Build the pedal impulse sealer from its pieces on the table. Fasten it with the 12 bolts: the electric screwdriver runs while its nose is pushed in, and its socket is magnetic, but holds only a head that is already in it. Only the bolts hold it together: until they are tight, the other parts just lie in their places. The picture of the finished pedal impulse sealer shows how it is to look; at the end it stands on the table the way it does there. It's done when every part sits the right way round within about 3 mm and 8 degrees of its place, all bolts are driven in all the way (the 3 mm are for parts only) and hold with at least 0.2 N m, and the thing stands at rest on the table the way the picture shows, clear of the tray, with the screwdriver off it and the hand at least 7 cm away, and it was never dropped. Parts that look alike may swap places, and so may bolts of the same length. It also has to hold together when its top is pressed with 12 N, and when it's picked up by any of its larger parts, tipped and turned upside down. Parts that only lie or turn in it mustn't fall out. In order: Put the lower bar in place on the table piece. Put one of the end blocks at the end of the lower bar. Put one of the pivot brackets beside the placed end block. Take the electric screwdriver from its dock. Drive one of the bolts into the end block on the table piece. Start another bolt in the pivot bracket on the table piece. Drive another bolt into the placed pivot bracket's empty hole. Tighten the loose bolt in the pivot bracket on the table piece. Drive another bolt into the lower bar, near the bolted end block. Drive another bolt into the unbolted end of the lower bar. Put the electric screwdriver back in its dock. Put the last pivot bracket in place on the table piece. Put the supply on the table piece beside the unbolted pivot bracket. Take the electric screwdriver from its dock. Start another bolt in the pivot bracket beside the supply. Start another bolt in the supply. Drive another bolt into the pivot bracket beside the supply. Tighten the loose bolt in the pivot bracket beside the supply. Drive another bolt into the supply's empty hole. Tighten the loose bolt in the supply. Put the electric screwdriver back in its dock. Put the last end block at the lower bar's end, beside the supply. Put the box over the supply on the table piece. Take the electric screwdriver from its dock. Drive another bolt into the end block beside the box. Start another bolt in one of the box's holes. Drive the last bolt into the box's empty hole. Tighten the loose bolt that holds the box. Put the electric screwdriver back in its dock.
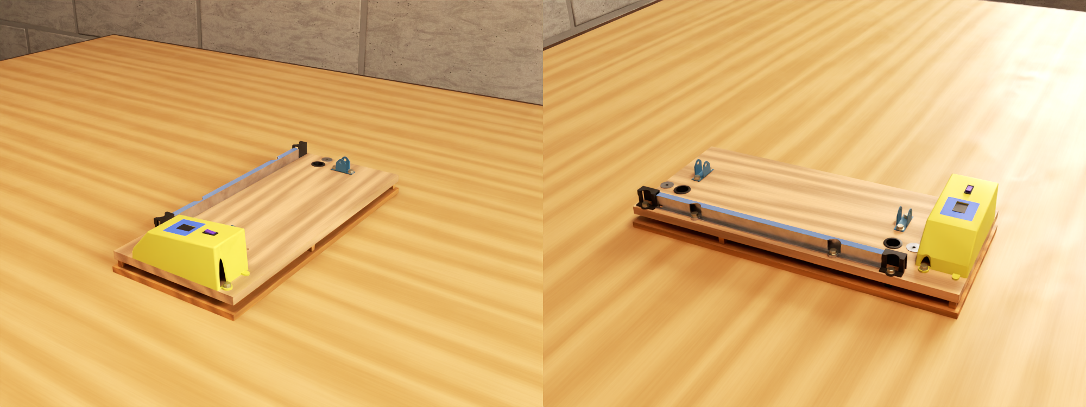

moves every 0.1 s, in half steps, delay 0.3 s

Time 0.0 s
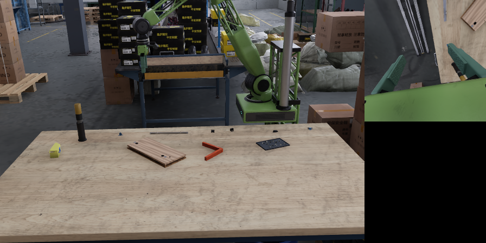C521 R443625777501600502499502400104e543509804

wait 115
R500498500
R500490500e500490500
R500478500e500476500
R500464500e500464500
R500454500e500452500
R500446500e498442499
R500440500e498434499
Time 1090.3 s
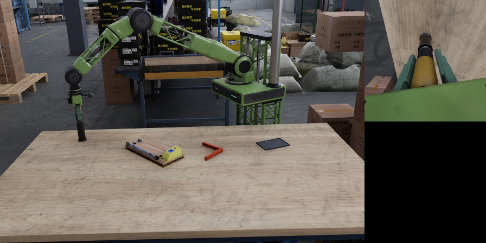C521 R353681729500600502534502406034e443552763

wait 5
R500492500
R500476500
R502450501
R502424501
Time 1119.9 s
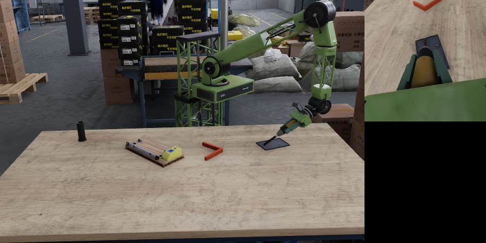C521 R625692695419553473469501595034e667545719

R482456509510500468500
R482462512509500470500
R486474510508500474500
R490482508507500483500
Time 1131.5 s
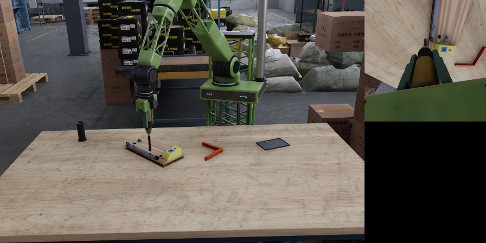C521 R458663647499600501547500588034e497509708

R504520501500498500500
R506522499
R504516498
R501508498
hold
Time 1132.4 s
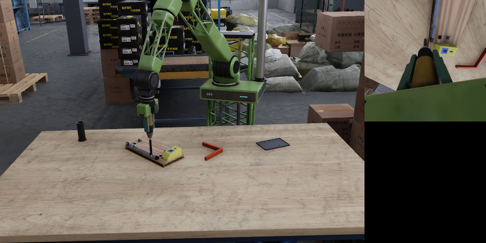C521 R459668647499600500546500589034e496512705

hold
hold
hold
hold
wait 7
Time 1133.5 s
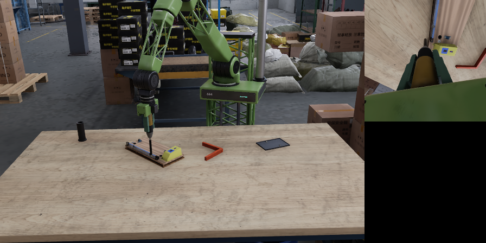C521 R459668647499600500546500589034e496512705

hold
hold
hold
hold
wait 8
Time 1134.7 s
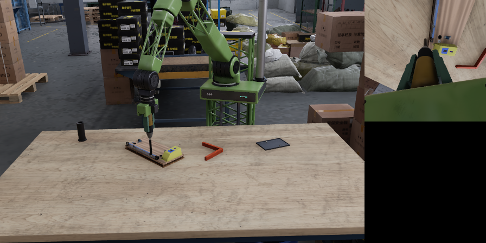C521 R459668647499600500546500589034e496512705

hold
hold
hold
hold
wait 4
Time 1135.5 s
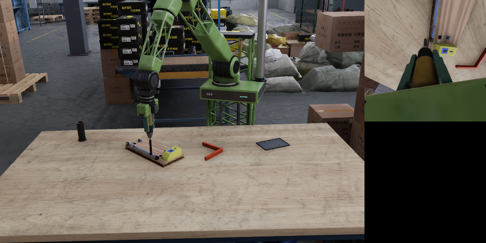C521 R459668647499600500546500589034e496512705

hold
hold
hold
hold
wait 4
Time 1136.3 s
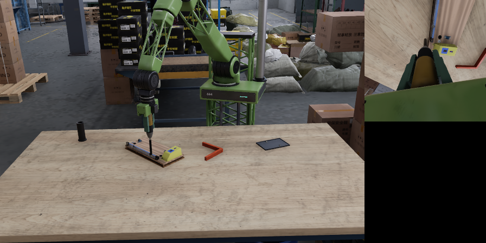C521 R459668647499600500546500589034e496512705

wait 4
R502500501
R505502503
R508506506
R514508507
R516512508
R515510510
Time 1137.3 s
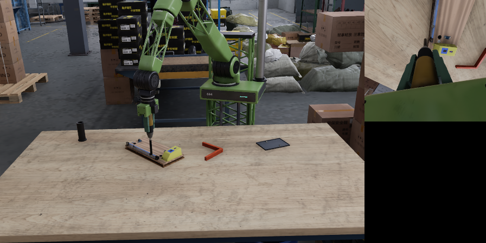C521 R459669647499600500546500589034e496512705

R512508508
R510506507
R505506506
R502502504
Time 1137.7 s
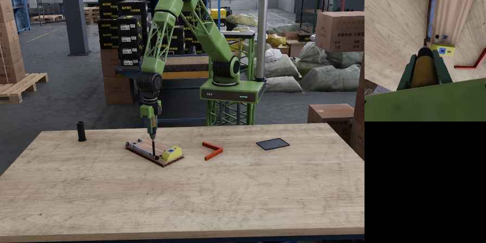C521 R463672649499600500546500589034e497513704

hold
hold
hold
hold
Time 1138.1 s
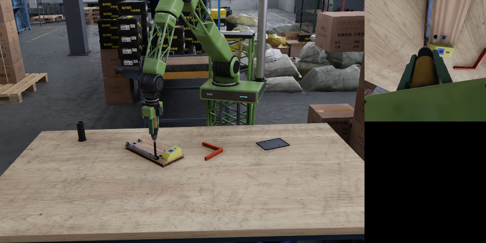C521 R464673650499600500546500589034e497513704

hold
hold
hold
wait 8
R501500498
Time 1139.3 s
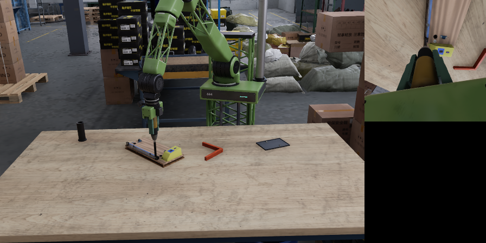C521 R464673650499600500546500589034e497513704

hold
R501500498
R500500500
R500502500
R502502501
R503502499
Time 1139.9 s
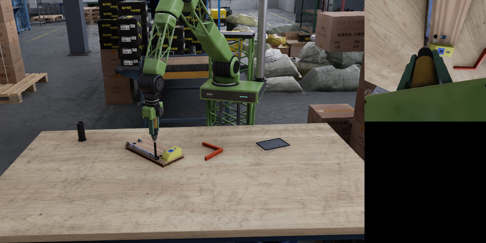C521 R464673650499600500546500589034e497513704

hold
R498502499
hold
R500502500
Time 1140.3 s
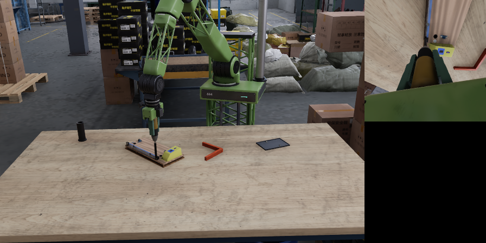C521 R464674650499600500546500589034e497514703

hold
R500502500
hold
R500502500
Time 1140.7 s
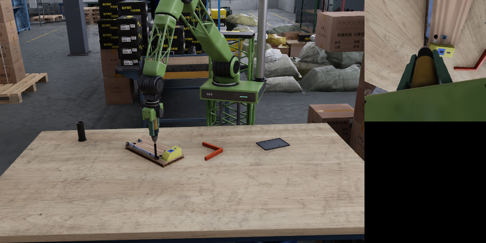C521 R464675650499600500546500589034e497514703

R500502500
R500502500
R500498500
hold
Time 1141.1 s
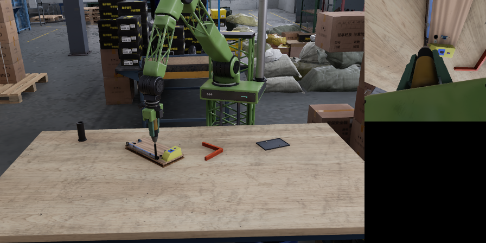C521 R464675650499600501546500589034e497514703

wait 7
R499500502
R498500499
R499500497
R502500497500500500500
hold
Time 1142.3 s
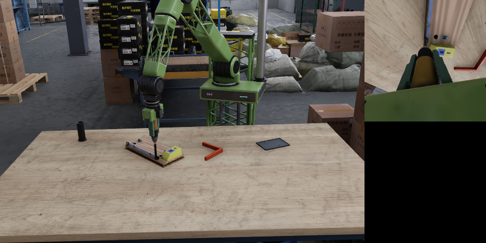C521 R464675650499600500546500589034e496514703

R503502499
R503500502
hold
R501500503
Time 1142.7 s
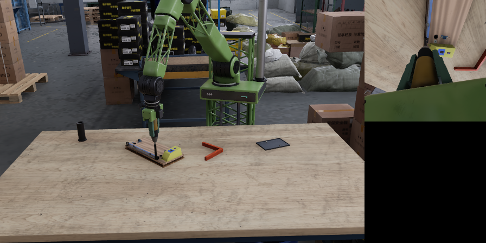C521 R464675650499600501546500589034e497515702

R499500502
R497500501
R498500499
R499502497
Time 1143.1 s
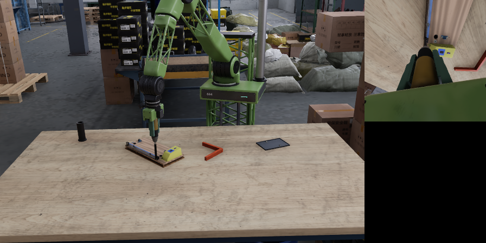C521 R464675650498600500546501589034e497514703

hold
R503502499
R503502499
R503502499
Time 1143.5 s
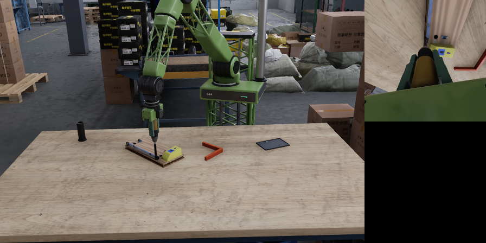C521 R464675650499600501546500589034e497515703

hold
R501504498
R501506498
R501506498
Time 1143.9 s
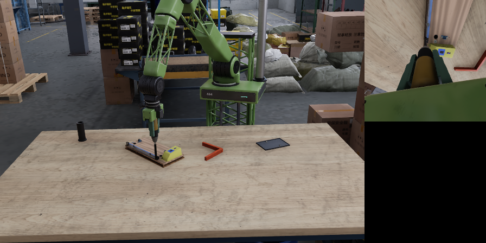C521 R464675650498600501546500589034e497514703

R500506500
hold
R500508500
hold
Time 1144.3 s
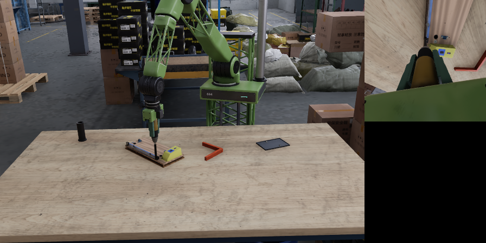C521 R464676650498600501546500589034e497515702

hold
R501506498
hold
hold
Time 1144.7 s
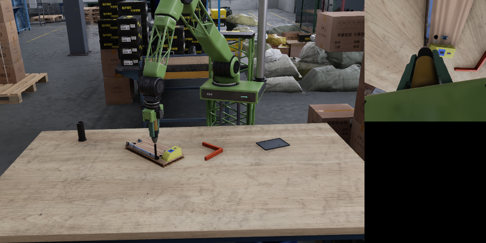C521 R464676650499600501546500589034e496515702

R500506500
hold
R497506501
R498508499
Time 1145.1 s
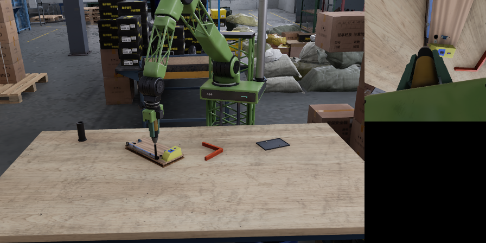C521 R464676650499600501546500589034e496515702

hold
hold
hold
hold
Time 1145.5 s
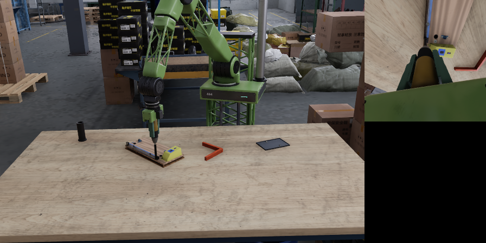C521 R464677650500600501546500589034e496515702

hold
R497508501
hold
hold
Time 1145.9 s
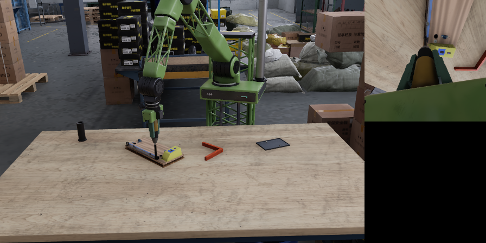C521 R464677649500600500546500589034e496515702

hold
R497508501
hold
hold
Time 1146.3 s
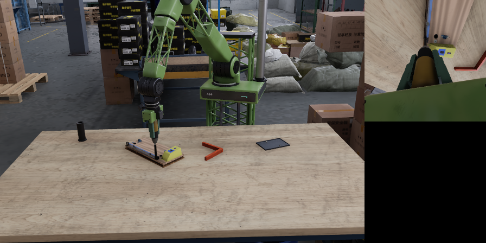C521 R464677650500600500546500589034e496516702

R499508502
hold
hold
R498508499
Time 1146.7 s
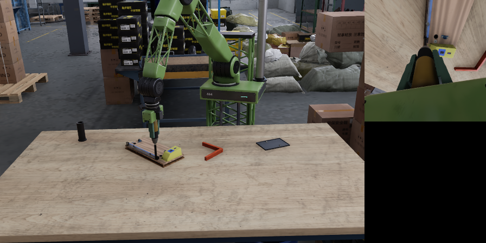C521 R464677650500600500546500589034e496516702

hold
hold
hold
hold
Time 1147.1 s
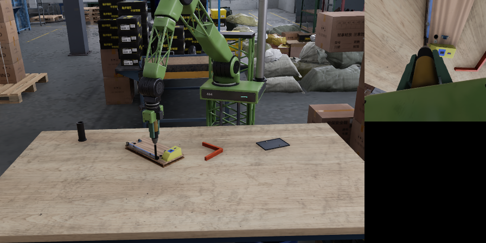C521 R464677650500600500546500589034e496516702

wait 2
R497504501
R497502501
R497500501
R497500501
R497500501
R498500499
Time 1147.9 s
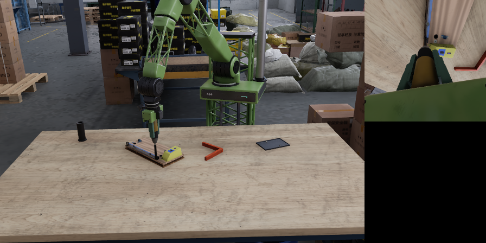C521 R464677650500600500546500589034e496515702

R498500499
hold
hold
hold
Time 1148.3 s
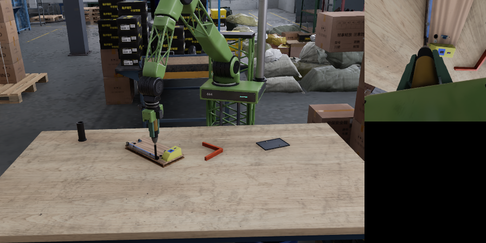C521 R464676649500600501546499589034e496515702

hold
hold
hold
hold
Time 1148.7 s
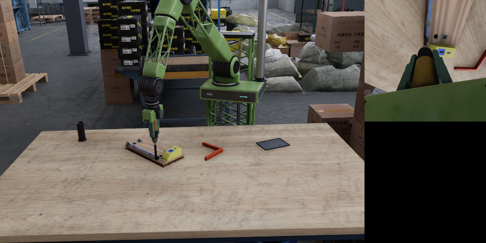C521 R464676650500600501546500589034e496515702

hold
hold
hold
hold
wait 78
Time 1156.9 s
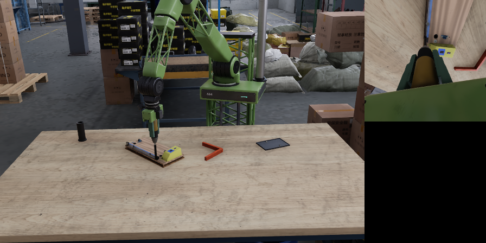C521 R464676650500600500546500589034e496515702

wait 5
R498500499500500500500
R498500496502500497500
R496500492506500495500
R494500491507500493500
R491502492507500490500
R490502490507500490500
R486502488510500490500
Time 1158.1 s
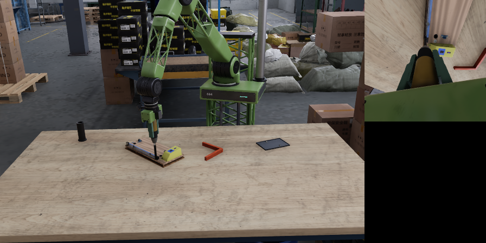C521 R463676648503600504546495589034e494518701

R486502488510500490500
R488500489508500491500
R490500490507500493500
R490500490507500493500
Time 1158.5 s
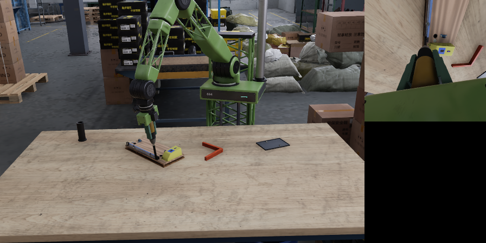C521 R461677646512598512545484588034e490523698

R490500490507500493500
R491500492507500493500
R493500493508500491500
R490500493508500491500
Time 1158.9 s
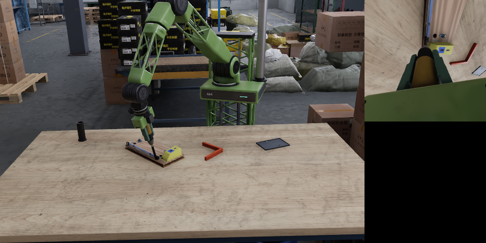C521 R459677644519597518544476587034e487528695

R488500492508500491500
R491500492507500493500
R493500493506500495500
R493496495
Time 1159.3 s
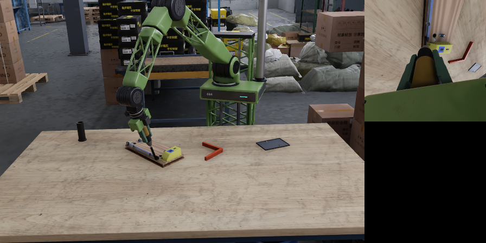C521 R457677643524594524542468585034e484534693

R495494497501500498500
R497490498
R498486499499500502500
R503478502
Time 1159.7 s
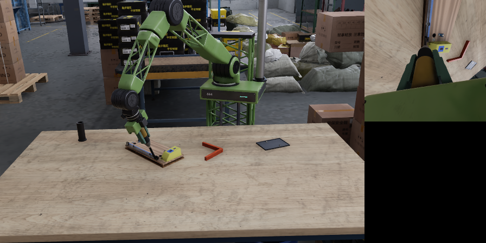C521 R455677642528592527541463584034e482537691

R510470510501502503500
R525470524504508508500
R538472540510512514500
R543478546514516519500
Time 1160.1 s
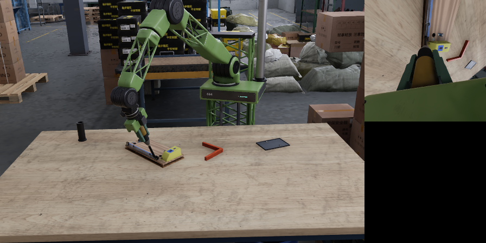C521 R456674642527592527541464584034e484533693

R544486545514518522500
R544488545516520523500
R544490545518520524500
R544494545518520524500
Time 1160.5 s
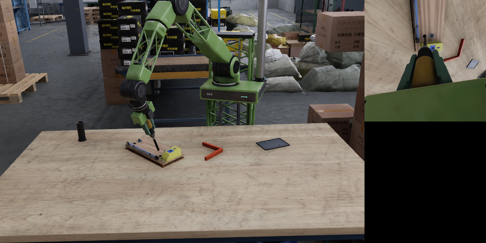C521 R465669651517593532556464575034e493523697

R543496546516520523500
R543496546516520523500
R543496546518520524500
R545500548518520524500
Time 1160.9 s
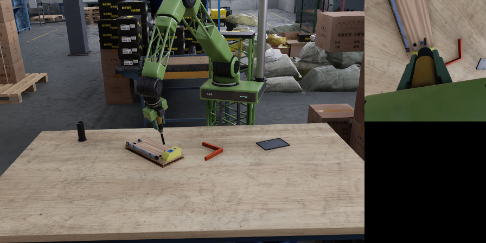C521 R473668660507591540571467562034e502517697

R545504548516520523500
R545506548516520523500
R546506550518520524500
R544508549518520524500
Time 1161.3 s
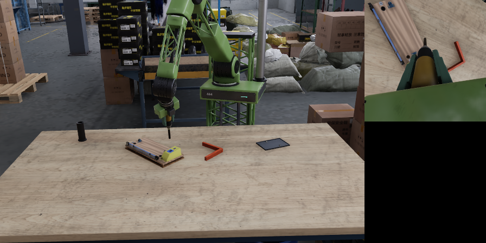C521 R482668671498587550585475547034e510515695

R545508548516520523500
R543510544514518522500
R541510543515518520500
R537516538513516516500
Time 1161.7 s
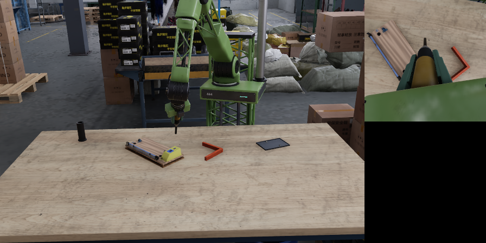C521 R492670682491579561594487531034e517516691

R532522534508510513500
R521526522504506508500
R509526508
R500516500
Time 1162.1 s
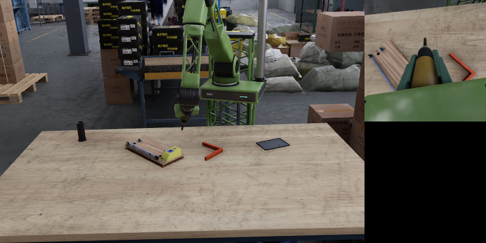C521 R501674692487571570598500518034e521519686

hold
hold
hold
hold
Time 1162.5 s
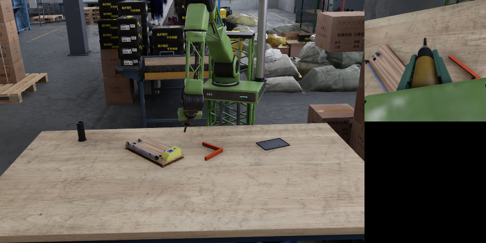C521 R502678693487570570599501517034e521522683

hold
B499503504
B496511515
B492521531
B488532545
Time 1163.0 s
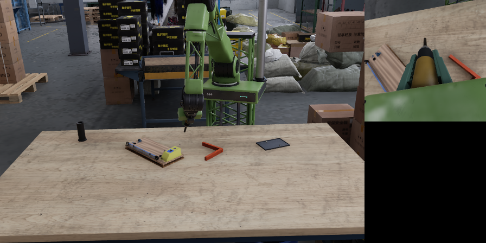C521 R502678693487570570599501517034e522522683

B487541556
B487548564
B488552569
B491553570
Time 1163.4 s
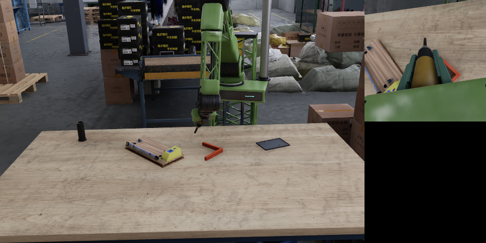C521 R534678685478570568596501529034e554522678

R500500500 B494551568
B497547562
B500540553
B501531541
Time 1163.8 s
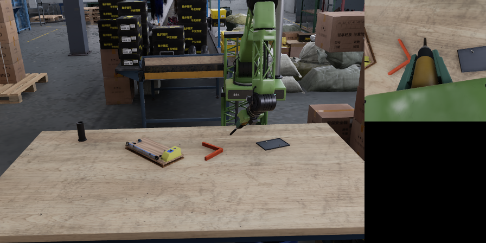C521 R582678678466570563588501547034e609523675

B501520528
B501509513
hold
hold
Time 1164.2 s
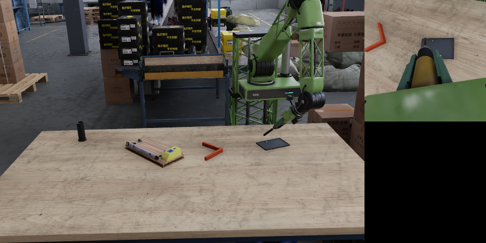C521 R623678676456570556580502560034e644522676

hold
hold
hold
hold
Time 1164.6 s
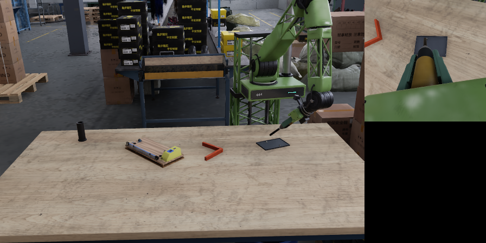C521 R623678676456570556580501560034e644522676

hold
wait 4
R503504499
R506514499
R507522500500498500500
